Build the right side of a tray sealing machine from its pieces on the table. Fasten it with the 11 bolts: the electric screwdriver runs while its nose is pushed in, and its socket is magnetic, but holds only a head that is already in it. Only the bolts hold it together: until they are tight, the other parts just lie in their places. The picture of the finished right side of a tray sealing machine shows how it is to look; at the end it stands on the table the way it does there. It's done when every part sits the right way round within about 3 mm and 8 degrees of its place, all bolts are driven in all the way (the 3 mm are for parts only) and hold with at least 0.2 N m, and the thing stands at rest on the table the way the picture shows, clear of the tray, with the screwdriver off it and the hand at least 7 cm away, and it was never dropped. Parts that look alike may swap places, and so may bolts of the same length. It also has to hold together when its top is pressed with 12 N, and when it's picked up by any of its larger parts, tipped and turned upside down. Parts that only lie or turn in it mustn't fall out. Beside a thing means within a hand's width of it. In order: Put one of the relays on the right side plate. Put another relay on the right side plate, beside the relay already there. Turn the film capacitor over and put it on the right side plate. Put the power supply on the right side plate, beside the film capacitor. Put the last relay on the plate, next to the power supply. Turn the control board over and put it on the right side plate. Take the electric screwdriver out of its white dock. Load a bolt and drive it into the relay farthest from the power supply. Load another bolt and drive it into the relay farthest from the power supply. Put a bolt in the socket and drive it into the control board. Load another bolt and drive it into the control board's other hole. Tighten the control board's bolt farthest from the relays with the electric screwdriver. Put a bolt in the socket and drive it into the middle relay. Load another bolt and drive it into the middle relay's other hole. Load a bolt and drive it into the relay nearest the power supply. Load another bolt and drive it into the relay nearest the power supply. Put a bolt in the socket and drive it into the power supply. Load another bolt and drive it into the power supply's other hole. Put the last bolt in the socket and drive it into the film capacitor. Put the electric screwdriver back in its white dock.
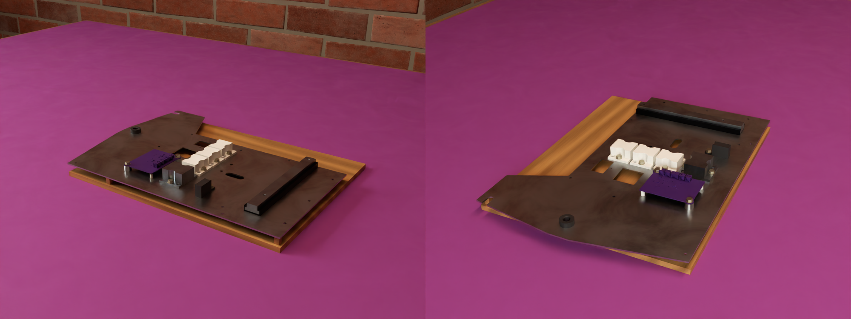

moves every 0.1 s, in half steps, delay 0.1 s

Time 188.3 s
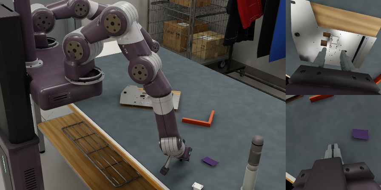C527 R542707527528571564591500460008e502601498 L512696654500600499599500483046e465595629

hold
hold
hold
R497500499
R497502499
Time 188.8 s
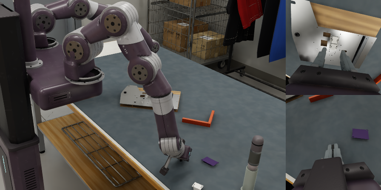C527 R542707527529571564591500459008e502601498 L512696654500600499599500483046e465595629

R498506501
R498506501
R498506501
R498506501
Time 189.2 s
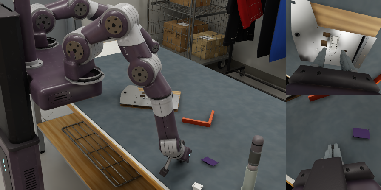C527 R542709527529571564591500459008e502603498 L512696654500600499599500483046e465595629

R498498501
hold
hold
hold
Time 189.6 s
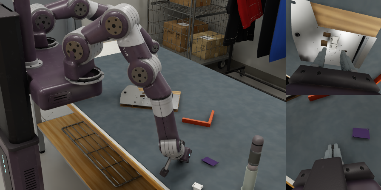C527 R542709527529571564591500459008e502603498 L512696654500600498599500483046e465595629

hold
hold
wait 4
R496498500500500500513
hold
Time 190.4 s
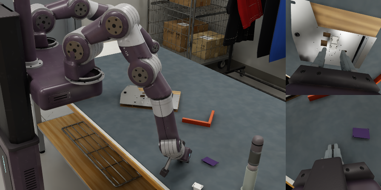C527 R542709527529571564591500459010e502603498 L512696654500600499599500483046e465595629

hold
hold
R497494499
R495482494
R492466486
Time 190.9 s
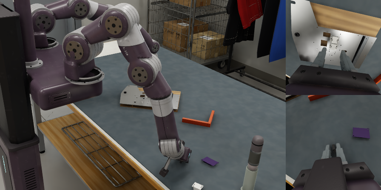C527 R542708527529571564591500459021e502603498 L512696654500600499599500483046e465595629

R492448486
R494438492496498502507e505434496
R497454499478498510500
R501478506458498519508
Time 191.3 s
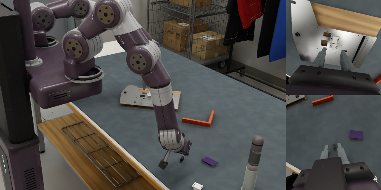C527 R541697524528574562591500459028e501592496 L512696654500600498599500483046e465595629

R499496512447500524500
R501500511445500525507
R501500506453500522500
R503498505460500518500
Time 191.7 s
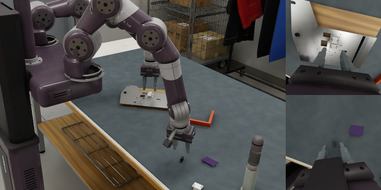C527 R541697526513595529591500459042e507578509 L512696655500600498599500483046e465595629

R502500504465498516504
R502506504475498512500
R500510504484500508500
R501510502486500504500e539506526
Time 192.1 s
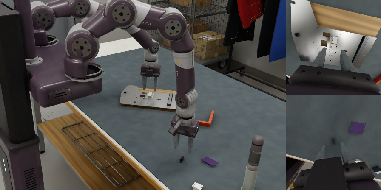C527 R543698527503600508591500459046e522573520 L512696654500600499599500483046e465595629

R501510502488500503500
R495514504491500504500
R495522504
R500518504
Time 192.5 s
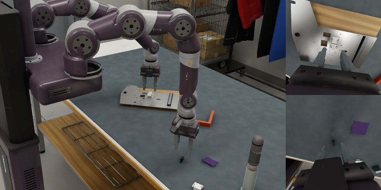C527 R543702528500600501591501459046e530576526 L512696654500600499599500483046e464595629

R499508503
R500500500
R497498499499500498500
hold
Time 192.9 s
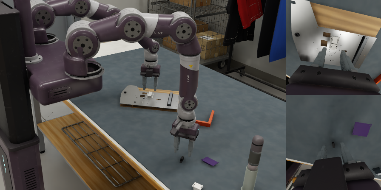C527 R543703528500600500591500459046e531577526 L512696654500600499599500483046e464595629

hold
hold
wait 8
R498500501500500500495
R497512497
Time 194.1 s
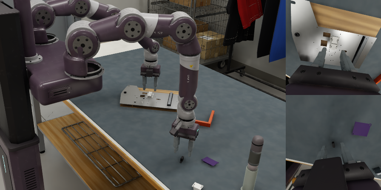C527 R543703528500600500591500459046e531577526 L512696654500600498599500483046e464595629

R496522495
R496524495500500500495
R497522497
R497518499500500500495
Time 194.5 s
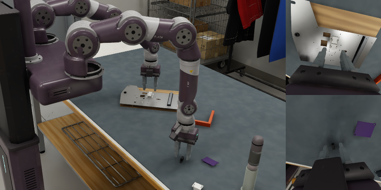C527 R543709527500600500591500459036e531582525 L512696654500600499599500483046e464595629

R498514501
R498506501499500498495
hold
R498498501500498500495
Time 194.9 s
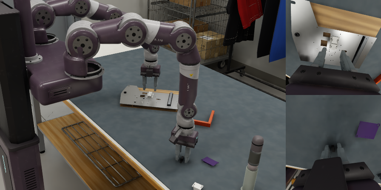C527 R543711527500600500591500459026e531585526 L512696654500600498599500483046e464595629

hold
R497498499500500500495
hold
R498496501502500499495
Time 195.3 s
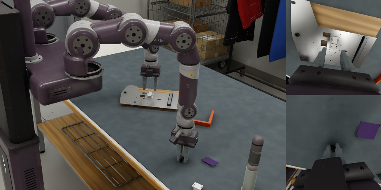C527 R543711527500600500592500460016e531585526 L512696654500600498599500483046e464595629

hold
R497498499500500500497
hold
R498498501500500500497
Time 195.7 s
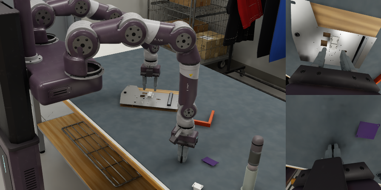C527 R543711527500600500592500460008e531585525 L512696654500600498599500483046e464595629

hold
hold
R496498500499500498505
hold
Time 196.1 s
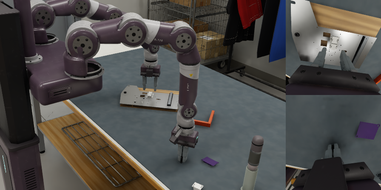C527 R543711527501600500592500460008e531585526 L512696654500600498599500483046e464595629

hold
hold
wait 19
R497486499 L486492502500498500500
R497468499 L468484508500494500500
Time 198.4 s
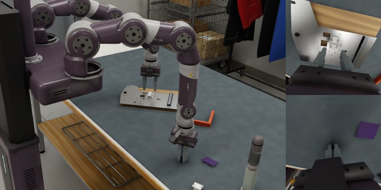C527 R542711527500600500592500460008e531584526 L512696654500600498599500483046e464594629

R496446502500502500500 L449474513500490500500
R496430506500504500500 L429466517500488500500
R496442524501522502500 L414460520500486500500
R495470546501544502500 L404456520501484502500
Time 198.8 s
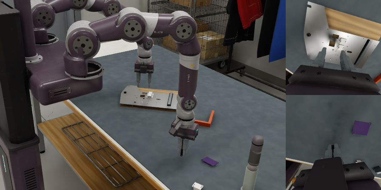C527 R542701528501600500591499459008e530574526 L502692657501600499599499490046e461584632

R495488562500556500500 L404454520501482502500
R494494564500558500500 L409456518499482503500
R492496565500558500500 L420462513499486503500
R492496565502560499500 L434470510499488503500
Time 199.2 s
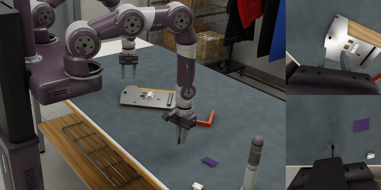C527 R541697541500600500565500424008e527571539 L480681661501600499600499504046e449564637

R492496565502560499500 L451478507499492503500
R492496565500558500500 L466484502501494502500
R494498564500560500500 L480490500
R493498562502560499500
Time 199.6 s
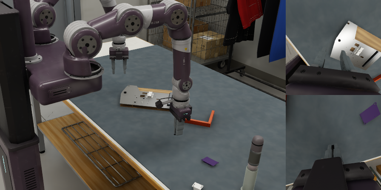C527 R540696554500600500530500405008e524571547 L472677663500600500600500509046e445560638

R493498562502560499500
R496498563502560499500
R495498562502558499500
R491498561502558499500
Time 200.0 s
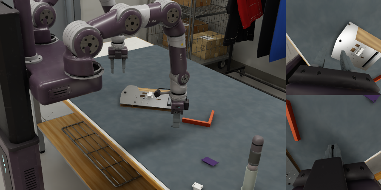C527 R539696568501600500485500401008e520573556 L471677663500600500600500510046e444560638

R491496561503560501500
R493496562503560501500
R493496562500558500500
R494496564500558500500
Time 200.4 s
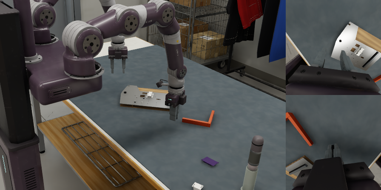C527 R537696584500600500439501421008e514576566 L471677663500600500600500510046e444560638

R496498563502560499500
R495500562502560499500
R495500562502558499500
R495498562502558499500
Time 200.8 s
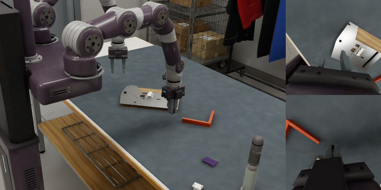C527 R536696596501600500413500451008e510579571 L471677663500600500600500510046e444559638

R494498560502556499500
R495500555502554499500
R496498548502548499500
R494496540502538499500
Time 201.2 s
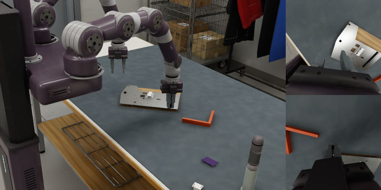C527 R535696610501600500400501492008e506585576 L471677663500600500600500510046e444559638

R496496530502526499500 L499498498
R498496519502518499500
R498498505500510500500
hold
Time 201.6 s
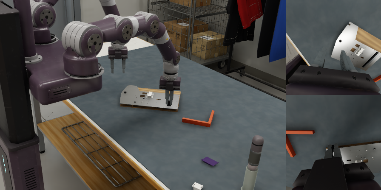C527 R535696617501600500401501515008e503590578 L471677663500600500600500510046e444560638

R499498498
hold
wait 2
B500507500
B500521500
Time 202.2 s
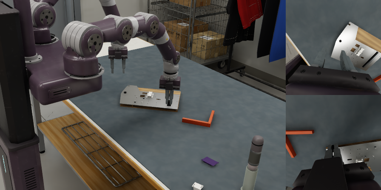C527 R535696617501600500401501516008e503590578 L471677663500600500600500510046e444560638

B500536500
B501544500
B501544500
B500536500
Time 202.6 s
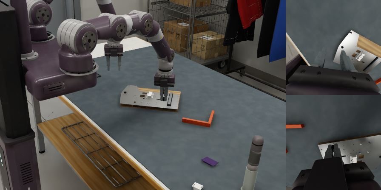C527 R527696628501600500401501516008e495590589 L463677674500600500600500510046e436560649

B500521500
hold
hold
hold
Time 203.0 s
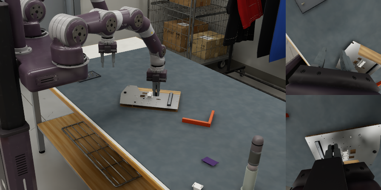C527 R520696637501600500401501516008e489590597 L456677683500600499600500510046e431559657

hold
hold
hold
hold
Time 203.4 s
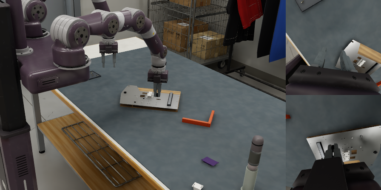C527 R521696637501600500401501516008e489590597 L457677682500600499600500510046e431560657

L500498496500500500500
hold
L499498498
hold
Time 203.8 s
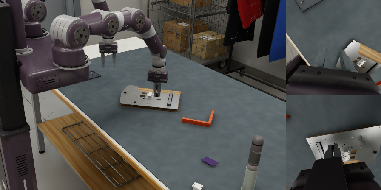C527 R521696636501600500401501516008e489590597 L457677682500600499600500510046e431560657

hold
hold
hold
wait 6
R498504496
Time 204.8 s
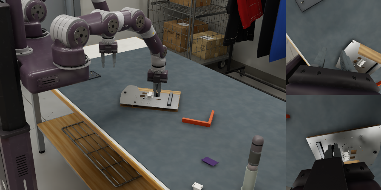C527 R521696636501600500401501516008e489590597 L457677682500600499600500510046e431560657

R497518493
R496530491
R497538493500500500500
R497534495
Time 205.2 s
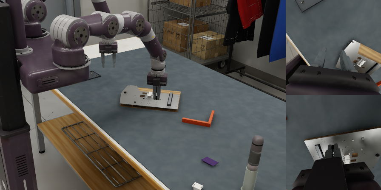C527 R521701636501600500401501516008e489593597 L457677682500600499600500510046e431560657

R498524496
R498514496
hold
hold
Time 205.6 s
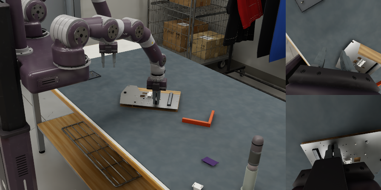C527 R520706635501600500401501516008e489600596 L457677682500600499600500510046e431560657

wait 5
R497498499
R498500501498500501500
hold
R500498500
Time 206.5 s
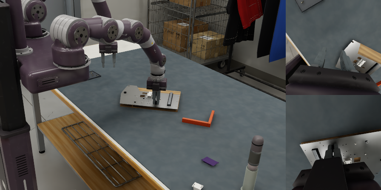C527 R520706635500600499401501516008e488601596 L457677682500600499600500510046e431560657

hold
hold
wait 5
R497500497502500499500
R497502497
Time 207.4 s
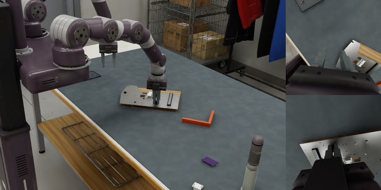C527 R520706636501600499401501516008e488602596 L457677682500600499600500510046e431560657

R497504499
hold
R497502499
R499502498
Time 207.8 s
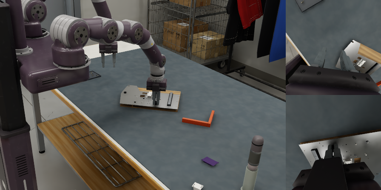C527 R520707636501600500401501516008e488602596 L457677682500600499600500510046e431560657

hold
hold
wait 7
R497502497500500500514
R497502497500500500505
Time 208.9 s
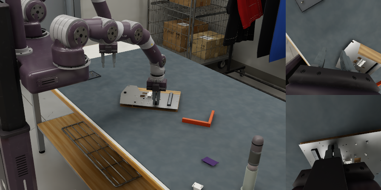C527 R520707636501600500401501516008e488603596 L457677682500600499600500510046e431560657

hold
hold
R498492496
R498480496
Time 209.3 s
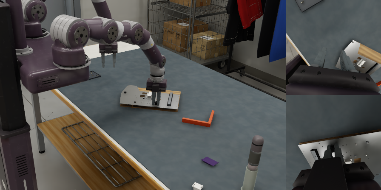C527 R520708636501600500401501516013e488602596 L457677682500600499600500510046e431560657

R499468498500500500514
R499460498
R499462498500500500513
R499470498
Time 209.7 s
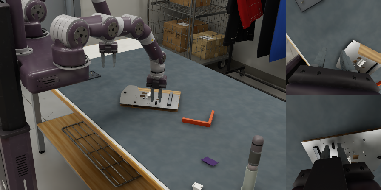C527 R520702636501600500401501516027e489596597 L457677682500600499600500510046e431560657

R499480498
hold
hold
hold
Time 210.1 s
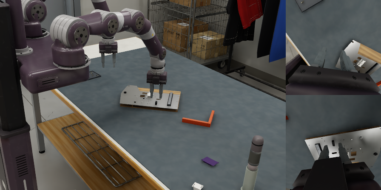C527 R520698636501600500401501516034e489591597 L457677682500600499600500510046e431560657

hold
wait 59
R498496496500500500504
R499496483504500500500
R499496465508500498500
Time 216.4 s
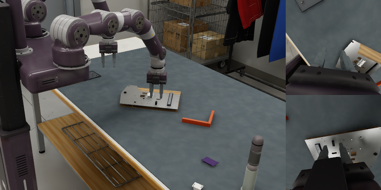C527 R520698635501600501401501516038e490590597 L457677682500600499600500510046e431560657

R501496440513500499500
R501498420515500500500
R501496411517500499500
R500494410519498498503
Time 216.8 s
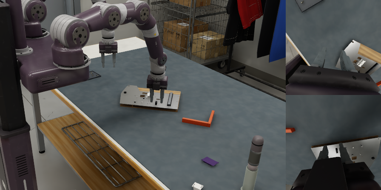C527 R520697622502599510401500516038e494581592 L457677682500600499600500510046e431560657

R499494408517498499500
R500496405516498497500
R498496404518498496503
R492498400519498498500
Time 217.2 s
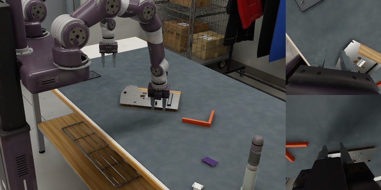C527 R522696602504597524401500515044e499575577 L457677682500600499600500510046e431560657

R491498399520498500500
R493498400519498498500
R496498401519498498504
R498498400519498498500
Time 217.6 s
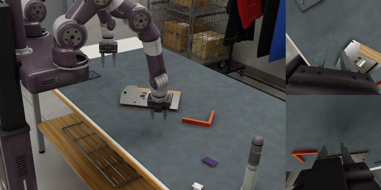C527 R521695577505591540401500513048e495577548 L457677682500600499600500510046e431560657

R498498400519498498500
R495496399519498498500
R495496399519500498504
R495498399519500498500
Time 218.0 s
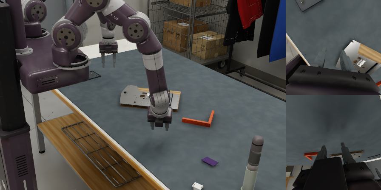C527 R521695557507585552401500513052e495579532 L457677682500600499600500510046e431560657

R496498401517498499500
R499498402517498499500
R498498410517498499504
R496498425515498500500
